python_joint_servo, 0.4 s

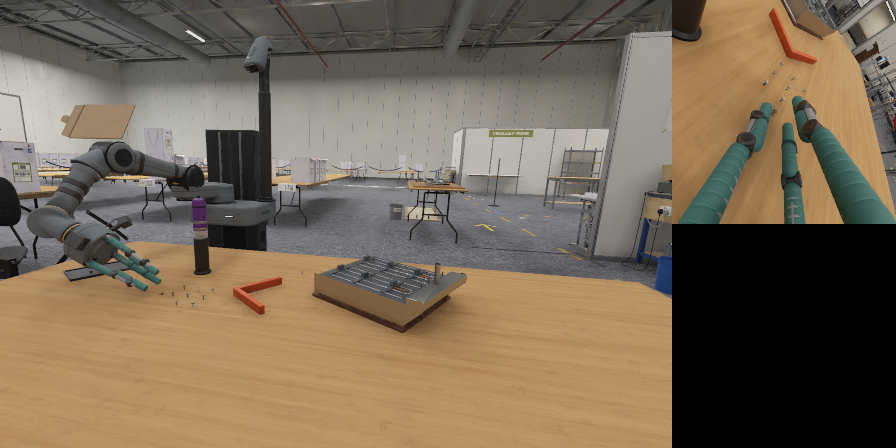R joints 13 -6 68 73 42 89 -76, 666 177 800, 1 91 -42, 1 42 91, 34. Torso joints 632. Base. Camera 1300 749 1086, -96 -18 -19, -19 98 2
arm.servo_j([0.228, -0.106, 1.192, 1.266, 0.741, 1.554, -1.319])
arm.gripper.move(0.034)
torso.move(0.632)
base.move(0.000, 0.000, 0.000)

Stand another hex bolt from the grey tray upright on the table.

arm.servo_j([0.132, -0.104, 0.985, 1.374, 0.635, 1.279, -0.990])
